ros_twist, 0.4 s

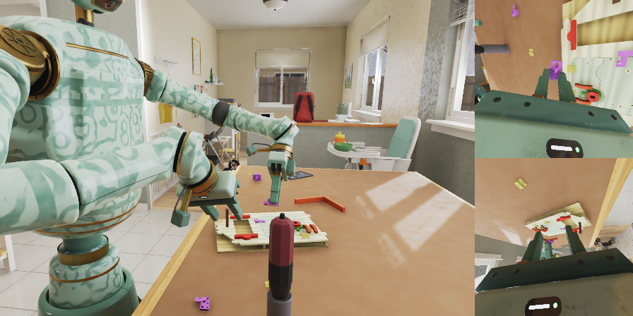R 415 -97 157, 26 61 -75, -97 18 -18, 45. L 514 89 129, -8 -55 -83, 9 83 -55, 19. Base. Camera 529 -715 410, -14 97 -20, 99 14 0

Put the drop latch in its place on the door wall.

right_twist: {linear: {x: -0.049, y: -0.111, z: -0.088}, angular: {x: -1.12, y: 0.39, z: 0.16}}
right_gripper: {position: 0.045}
left_twist: {linear: {x: 0.114, y: 0.206, z: -0.046}, angular: {x: 1.00, y: 0.06, z: 0.61}}
left_gripper: {position: 0.009}
cmd_vel: {linear: {x: 0.000, y: 0.000}, angular: {z: 0.000}}
